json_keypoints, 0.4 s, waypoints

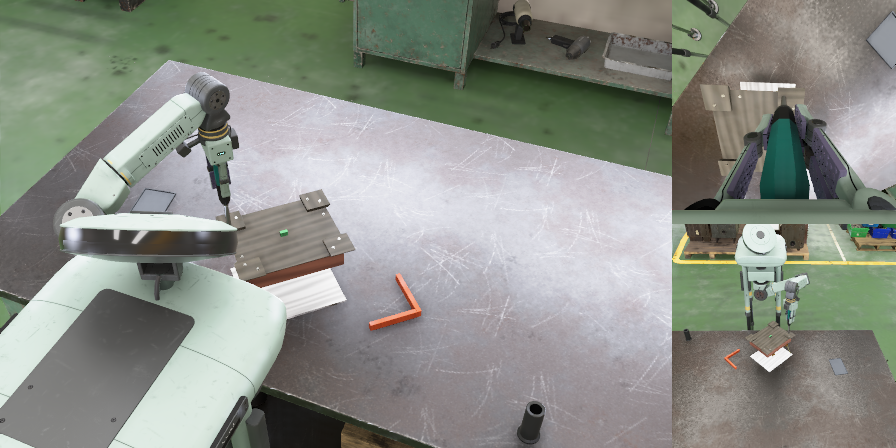R 640 199 323, 1 -1 -100, 70 72 0, 27. Base. Camera -470 -560 1448, 67 29 -69, 39 -92 -1
{"arm": {"points": [638.3, 199.6, 443.3, 623.5, 181.9, 323.2, 656.1, 215.4, 323.3]}, "base": [0.0, 0.0, 0.000]}

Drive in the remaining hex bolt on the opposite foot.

{"arm": {"points": [638.5, 199.9, 448.3, 632.5, 191.7, 328.3, 647.2, 205.8, 328.4]}}
